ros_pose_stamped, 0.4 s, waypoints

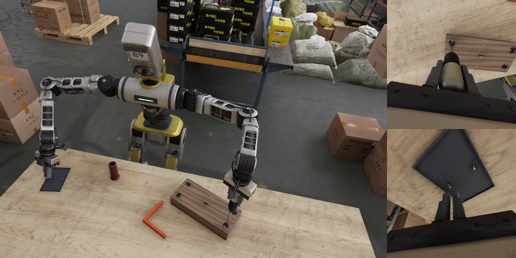R 416 -422 39, 33 -8 -94, 25 97 1, 7. L 473 485 245, 0 -1 -100, -49 -87 0, 36. Base. Camera 1074 384 1077, -75 -11 -65, -20 98 7
right_pose: {position: {x: 0.4156, y: -0.4219, z: 0.0392}, orientation: {x: 0.127, y: 0.977, z: -0.019, w: 0.171}}
right_gripper: {position: 0.0071}
left_pose: {position: {x: 0.4726, y: 0.4850, z: 0.2453}, orientation: {x: 0.967, y: -0.255, z: 0.001, w: 0.003}}
left_gripper: {position: 0.0356}
base: {forward: 0.0000, left: 0.0000, turn_left: 0.000}

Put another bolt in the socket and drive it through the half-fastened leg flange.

right_pose: {position: {x: 0.4153, y: -0.4220, z: 0.0392}, orientation: {x: 0.127, y: 0.977, z: -0.019, w: 0.171}}
right_gripper: {position: 0.0086}
left_pose: {position: {x: 0.4730, y: 0.4840, z: 0.2389}, orientation: {x: 0.967, y: -0.255, z: 0.001, w: 0.002}}
left_gripper: {position: 0.0256}
